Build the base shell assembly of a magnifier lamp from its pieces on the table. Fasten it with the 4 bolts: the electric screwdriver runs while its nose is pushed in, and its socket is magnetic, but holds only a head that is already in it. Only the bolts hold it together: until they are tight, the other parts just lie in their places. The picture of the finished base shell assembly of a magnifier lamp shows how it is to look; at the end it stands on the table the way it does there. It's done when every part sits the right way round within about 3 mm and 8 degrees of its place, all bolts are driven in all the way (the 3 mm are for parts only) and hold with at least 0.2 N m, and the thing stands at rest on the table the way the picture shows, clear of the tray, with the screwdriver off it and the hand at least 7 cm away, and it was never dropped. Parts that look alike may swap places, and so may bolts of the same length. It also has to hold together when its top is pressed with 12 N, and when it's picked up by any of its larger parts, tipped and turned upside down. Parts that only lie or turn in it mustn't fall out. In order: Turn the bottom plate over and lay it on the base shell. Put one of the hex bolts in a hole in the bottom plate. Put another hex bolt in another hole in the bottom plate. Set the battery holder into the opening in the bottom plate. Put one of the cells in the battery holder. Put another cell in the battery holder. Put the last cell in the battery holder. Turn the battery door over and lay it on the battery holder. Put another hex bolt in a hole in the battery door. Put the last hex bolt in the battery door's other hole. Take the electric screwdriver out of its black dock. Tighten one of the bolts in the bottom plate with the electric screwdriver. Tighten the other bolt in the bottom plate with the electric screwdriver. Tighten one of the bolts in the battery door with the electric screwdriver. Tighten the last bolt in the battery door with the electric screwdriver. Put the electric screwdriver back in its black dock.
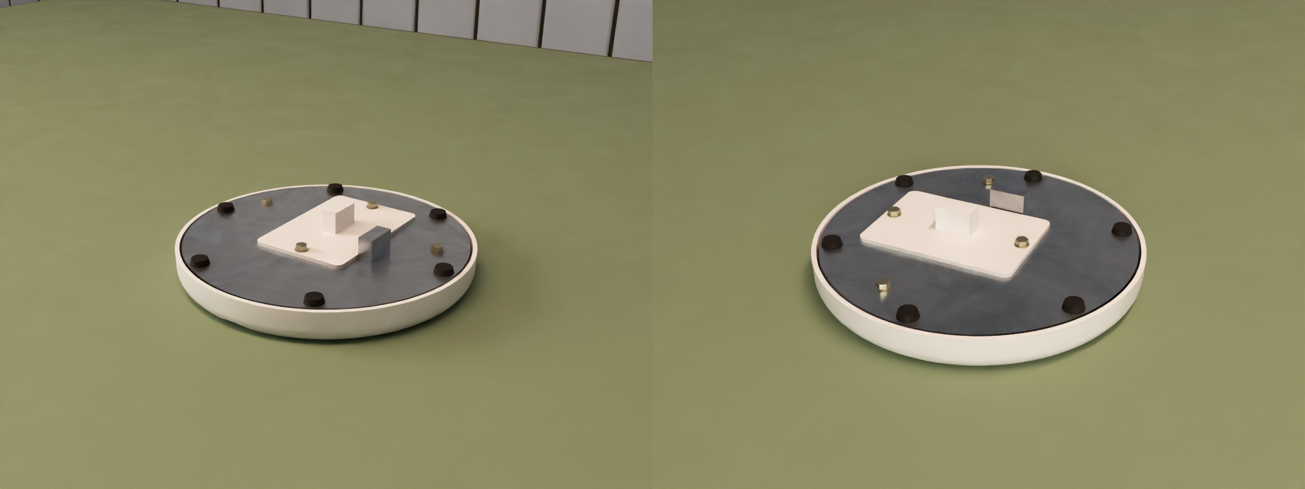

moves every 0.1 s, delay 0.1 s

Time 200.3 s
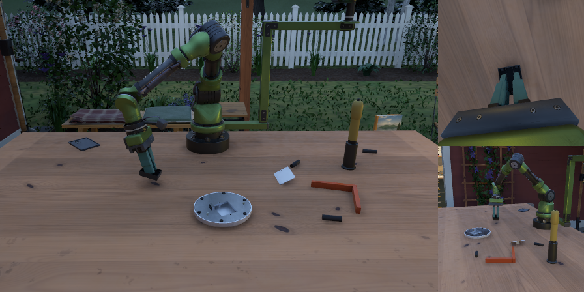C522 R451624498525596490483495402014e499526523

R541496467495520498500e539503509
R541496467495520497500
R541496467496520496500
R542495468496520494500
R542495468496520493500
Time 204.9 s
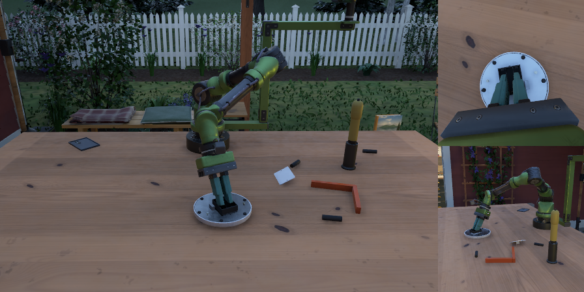C522 R504627456522587456410500456014e542545532

R500502500
R500502500
R500502500
R500502501
hold
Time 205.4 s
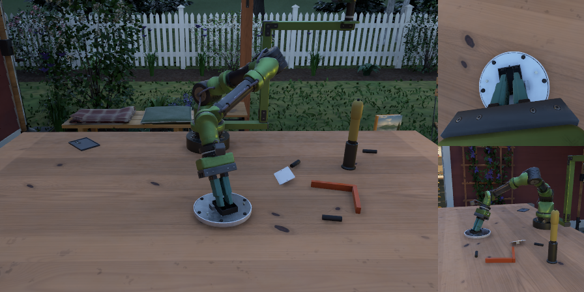C522 R504627456522587455410500456014e542546532

hold
hold
hold
hold
hold
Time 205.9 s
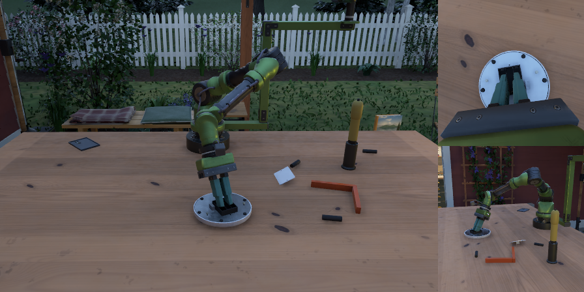C522 R504628456522587455410500456014e542546532

hold
hold
hold
hold
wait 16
R500502499
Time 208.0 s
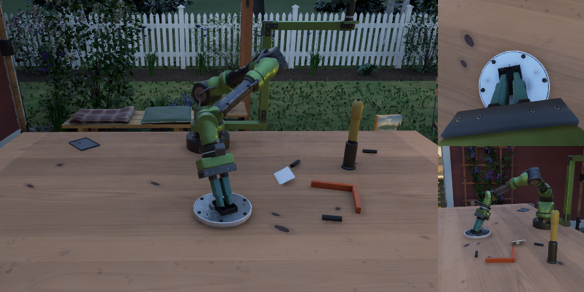C522 R504628456522587455410500456014e542546532

R500504499
R499505500500500501500
R499504500
R500504500
R500504500
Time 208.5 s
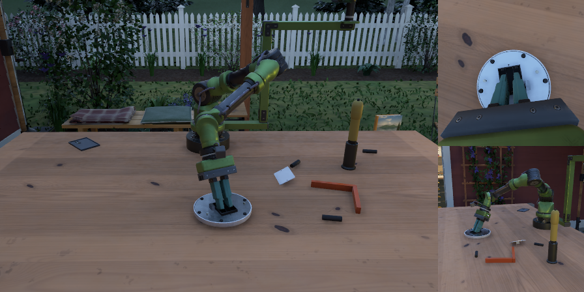C522 R504630456522587455410500456014e542547531

R500505500
R499504500
R499501500
R500501500
hold
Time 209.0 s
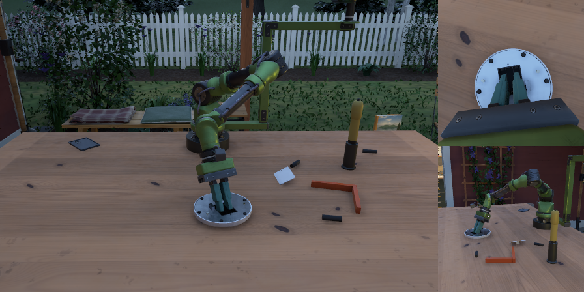C522 R504631456522587455410500455014e542548530

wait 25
R500501500501500500515
R500501500501500500505
hold
hold
hold
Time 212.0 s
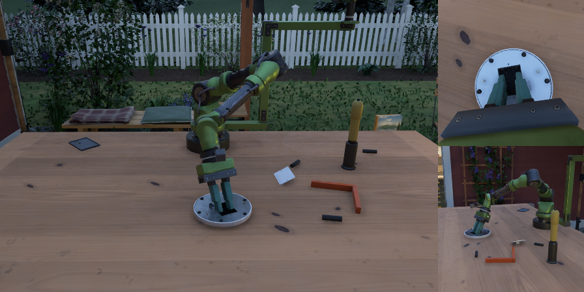C522 R504632456522587456410500456025e542548530

hold
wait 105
R500496500
R500490500
R502484500500499501500
R504481501500496501500
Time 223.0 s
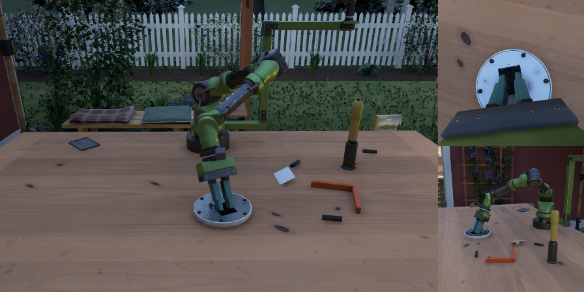C522 R504630456522587456410500456019e542547531

R510483502502490503500
R518488502504483506500e501493507
R526492503505476509540
R530493504505471510540
R533495504505467511540
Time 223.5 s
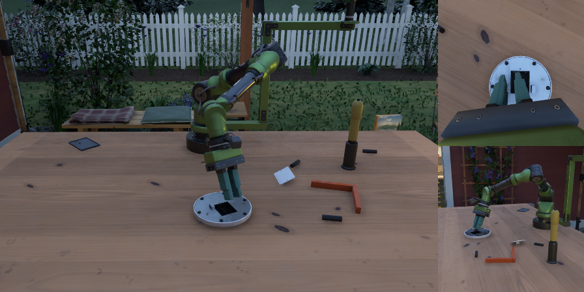C522 R510623457523590463420496440019e542542535

R533497504505466511540
R532500503504466511528
R531501502503466510500e498497500
R531502500502466509500
R531502499500466509500
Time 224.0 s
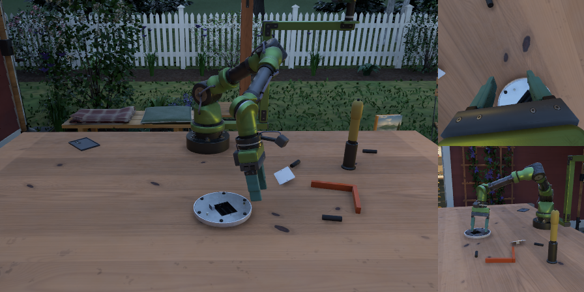C522 R529621459519597487477491403066e542540536

R531503498499466509500e500502498
R532502497499465509500e498500497
R531501495498465509500
R532502494497466509500
R532502493495466508500
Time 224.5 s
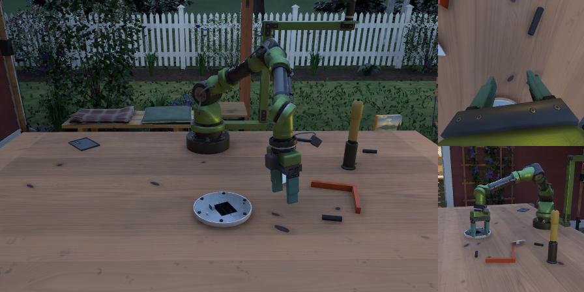C522 R546622457507600494542492409066e542541535

R533501492494466508500
R534500491494467508500
R534501490493468508500
R532500490493471507500
R528500491493475506500e503507498
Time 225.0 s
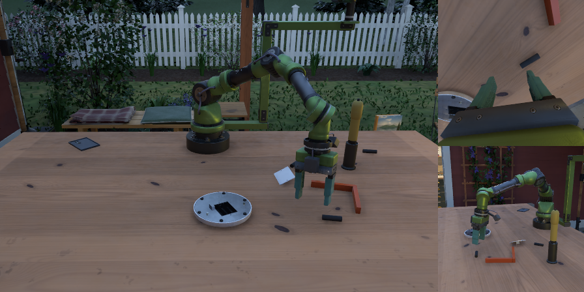C522 R563623453497599485587495452066e545547534

R522504492494481505500
R516509494495486503500
R510512497497491502500
R505512499
R501509500
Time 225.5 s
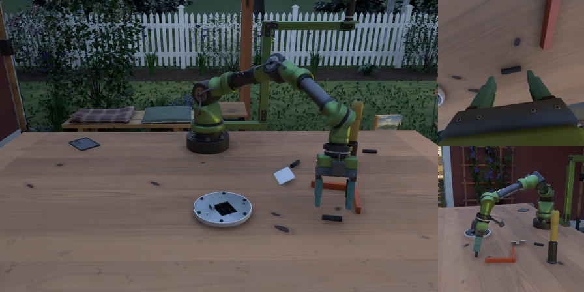C522 R574626449496597475599500483066e547552534

hold
hold
R500500500
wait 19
R500504500
R500509500
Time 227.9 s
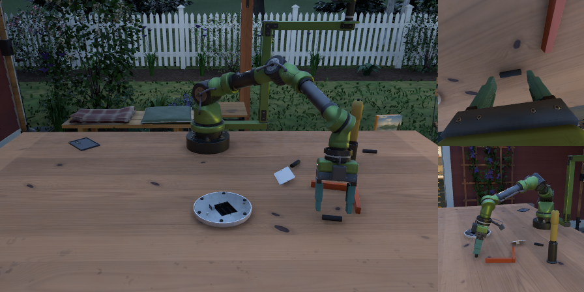C522 R574628449496597474599500483066e548553533

R500511500
R501509500
R501505500
hold
hold
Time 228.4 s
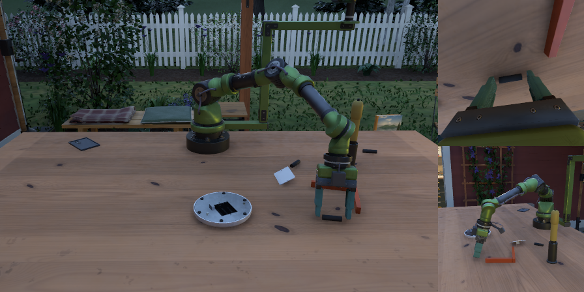C522 R575632449496597475599500483066e548555533

R500500500500500500495
hold
hold
R500500500500500500495
hold
R500500500500500500495
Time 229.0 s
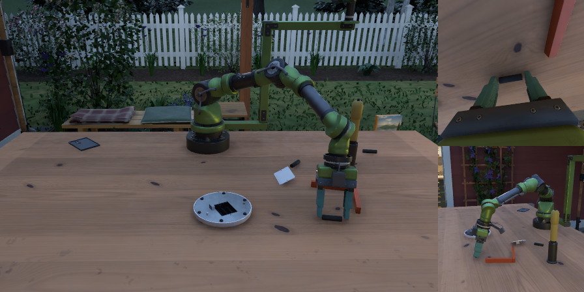C522 R575632449496597474599500483057e548555533

hold
R500500500500500500495
hold
R500500501500500500495
hold
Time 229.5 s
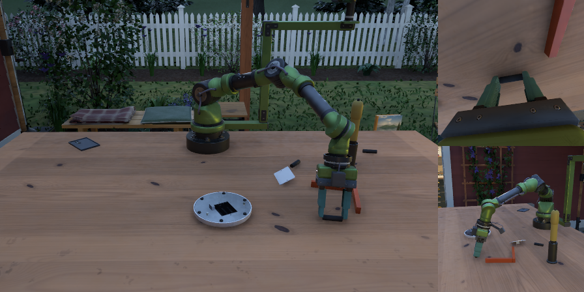C522 R575632449496597474599500483049e548555533

R500500500500500500495
hold
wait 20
R500496500
R498488500
R492483501501503499500
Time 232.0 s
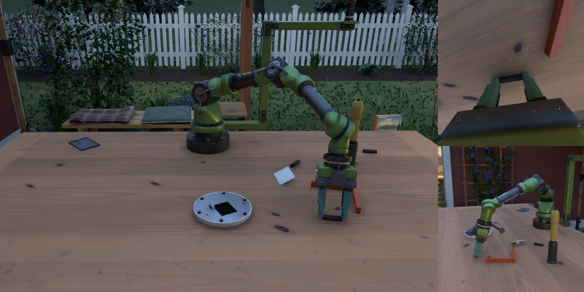C522 R575632449496597474599500483048e548554533

R481484502502507498500
R469488503502512498500
R458492505503516497500
R451494506503518496500
R447494505503519496500
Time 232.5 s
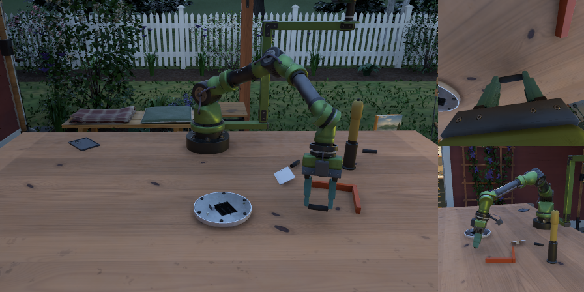C522 R562625451495597478595497468048e544545535

R447494505504520496500e486484499
R447495505504520495500
R448495506504520495500
R448495506504520495500
R449496506503520495500
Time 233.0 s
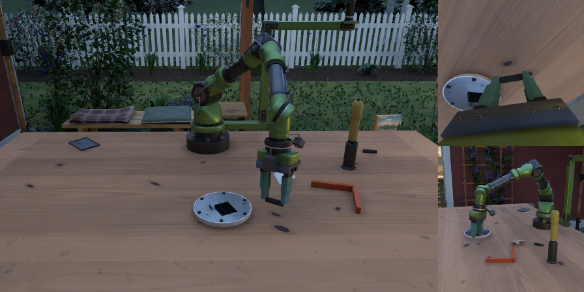C522 R534622454498599485576492436048e536535534

R452497505503519495500
R457499504503516496500e486497491
R464502504503514497500
R472506503502511497500
R481511501501507498500
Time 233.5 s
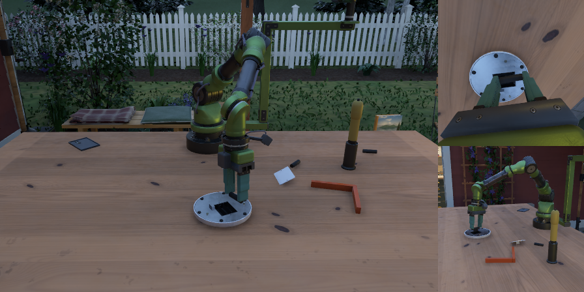C522 R510621456502600491551491414048e527532530

R489513500501504499500
R495513500
R499509500
hold
R500501500
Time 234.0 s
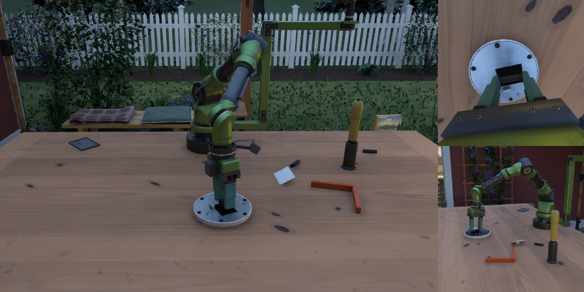C522 R504627457504600492544491411048e525534526

hold
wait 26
R500501500
R500502500499500500500
R500503500
R501503500
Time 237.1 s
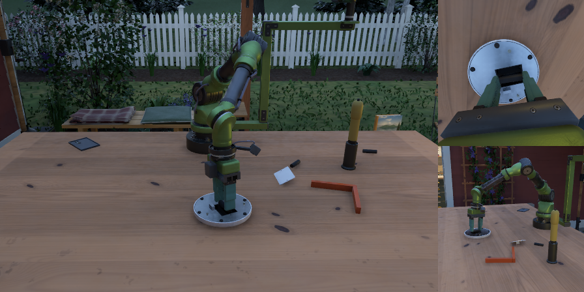C522 R504627457504600491544491411048e525534526

R501503500
R500503499
hold
R500501500
hold
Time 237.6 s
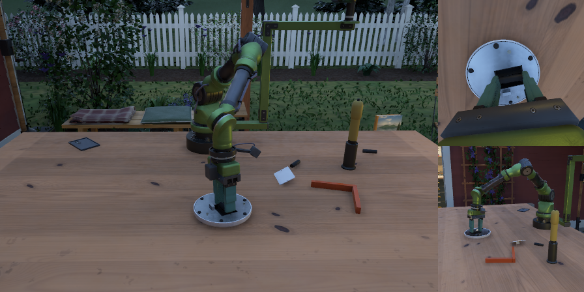C522 R505629456504600491544491411048e525535526

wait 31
R499500500500501500500
R499501500502501500500
R500501501503500501500
R500501501504500502500
R500502500504500502500
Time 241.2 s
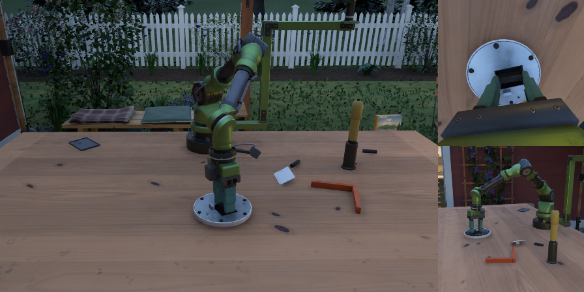C522 R504629457504600494544493410048e525535525

R500503500504500502500
R500503500503500501500
hold
R500501500
R500501500500500501500
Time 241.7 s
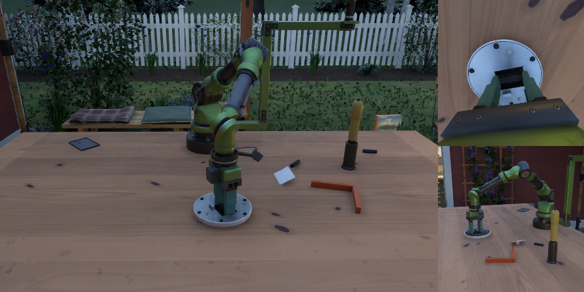C522 R504630457501600499544499410048e526538523

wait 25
R500500500500500500515
R500500500500500500507
hold
hold
hold
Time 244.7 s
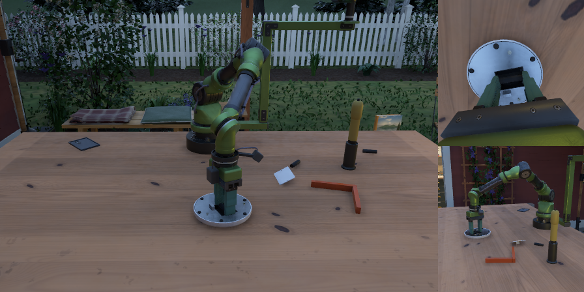C522 R504630457500600500544500410048e526539523

hold
hold
hold
hold
hold
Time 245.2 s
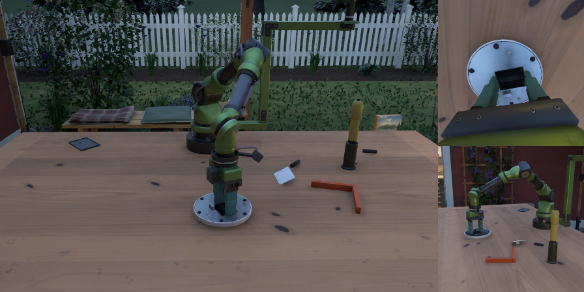C522 R504630457500600500544500410055e526538523

hold
hold
hold
hold
hold
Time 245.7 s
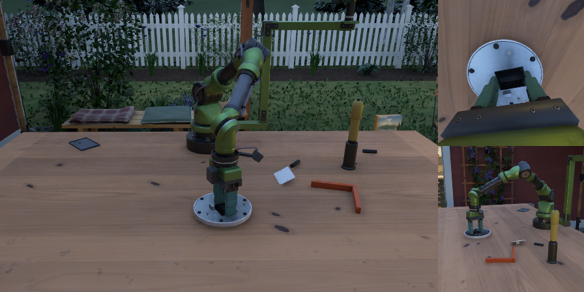C522 R504630457500600500544500410055e526538523

hold
hold
hold
hold
hold
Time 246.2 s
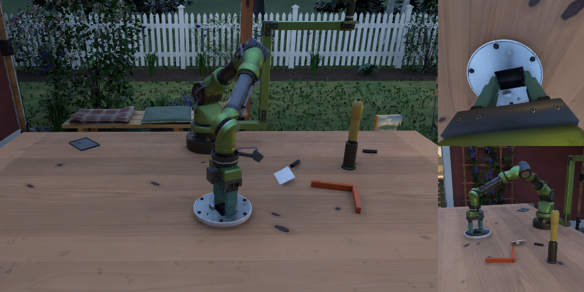C522 R504630457500600499544500410055e526538523

hold
hold
hold
hold
hold
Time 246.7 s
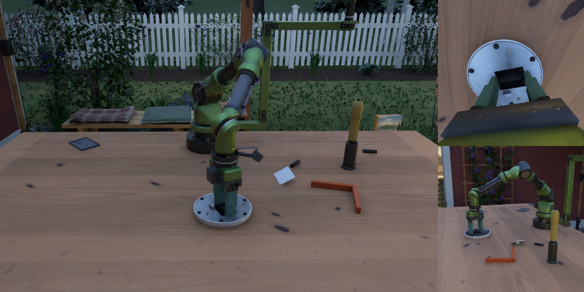C522 R504630457500600499544500410055e526538523

hold
hold
hold
hold
hold
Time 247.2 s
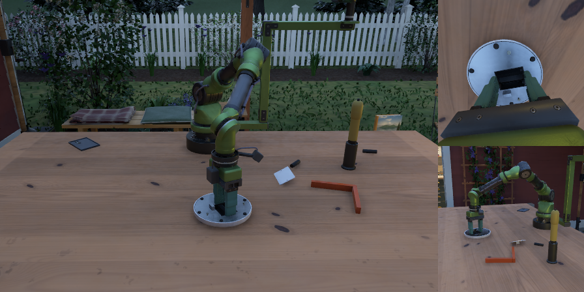C522 R504630457500600499544500410055e526538523

hold
hold
hold
hold
hold
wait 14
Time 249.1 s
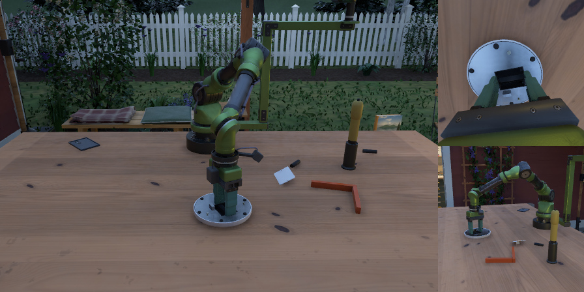C522 R504630457500600499544500410055e526538523

hold
hold
hold
hold
hold
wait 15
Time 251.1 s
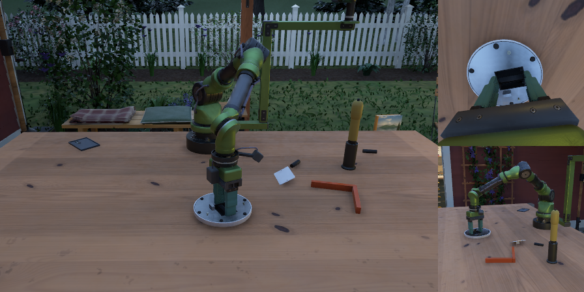C522 R504630457500600499544500410055e526538523

hold
hold
hold
hold
hold
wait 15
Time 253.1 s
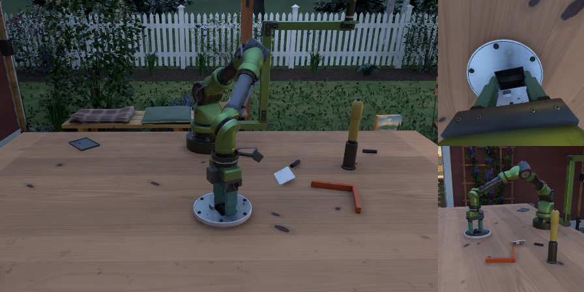C522 R504630457500600499544500410055e526538523

hold
hold
hold
hold
hold
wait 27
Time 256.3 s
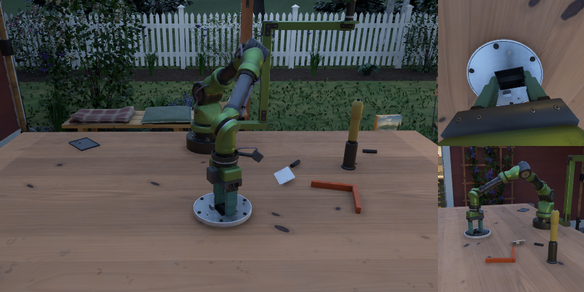C522 R504630457500600499544500410055e526538523

hold
hold
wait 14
R500494500
R501487500
R503483501500499500500
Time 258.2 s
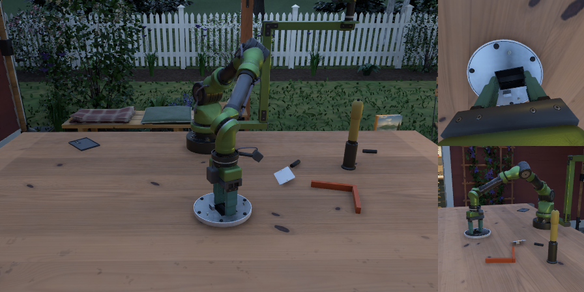C522 R504629457500600500544500410055e526538523

R505483505500497500511
R513487511500492500500
R522493519500486500500
R531497527501481500500
R536497532501477500500e510483529
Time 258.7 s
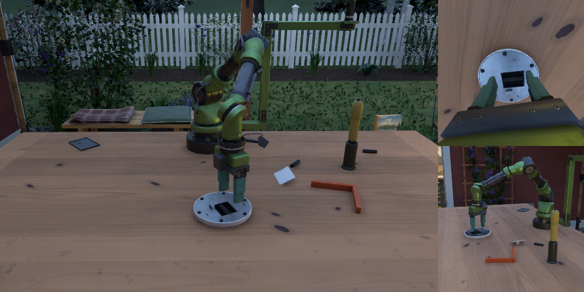C522 R510622461500600499554499416066e527532530

R538497535500473500500
R536498537500471500500
R535500538501469500500e490478525
R535501539501467500500e481477520
R535500539500466500500e478479517
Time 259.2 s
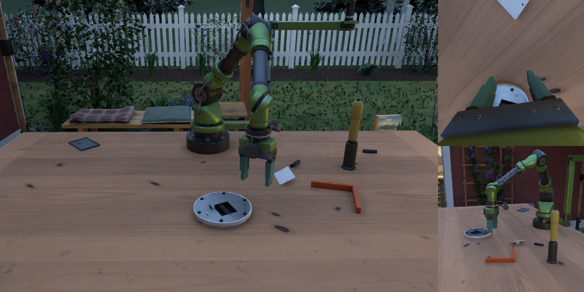C522 R529621480500600500588500452066e528521545

R535499540500466500500e481483515
R534500541500466500500e485487513
R533501542501466500500
R531501543501466500500e491493510
R530501543500466500500e490493507
